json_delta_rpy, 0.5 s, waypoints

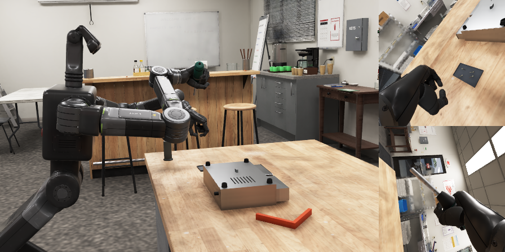R 565 53 1154, 85 -27 -46, 51 66 55, 0, tips 36 64 103, 20 34 74, 5 33 74, -9 29 72, -20 28 71. L 558 294 886, 4 1 -100, -90 44 -4, 1, tips 18 -35 106, 18 -58 107, 7 -43 73, -10 -40 65, -21 -39 58. Base. Camera 179 -1571 1303, 17 97 -19, 98 -18 -4

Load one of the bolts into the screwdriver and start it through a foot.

{"right": {"position": {"x": -22.9, "y": -53.1, "z": -126.8}, "rotation": {"roll": 17.9, "pitch": 0.4, "yaw": -9.1}, "thumb": {"thumb_x": -2.4, "thumb_y": 10.3, "thumb_z": -6.4}, "index": {"index_x": 0.7, "index_y": 10.1, "index_z": -22.9}, "middle": {"middle_x": -0.6, "middle_y": 10.0, "middle_z": -24.0}, "ring": {"ring_x": -1.5, "ring_y": 12.3, "ring_z": -25.7}, "little": {"little_x": -2.9, "little_y": 12.2, "little_z": -25.9}}, "left": {"position": {"x": 54.7, "y": -54.4, "z": -46.0}, "rotation": {"roll": -0.7, "pitch": 2.2, "yaw": -11.6}, "grip": 0.04, "thumb": {"thumb_x": 0.0, "thumb_y": 1.3, "thumb_z": 0.9}, "index": {"index_x": -0.7, "index_y": -2.7, "index_z": 1.1}, "middle": {"middle_x": -1.0, "middle_y": 0.0, "middle_z": 0.9}, "ring": {"ring_x": 0.0, "ring_y": -0.2, "ring_z": 1.0}, "little": {"little_x": 0.1, "little_y": -0.1, "little_z": 1.0}}, "base": {"forward": -0.1, "left": 0.2, "turn_left": 0.0}}
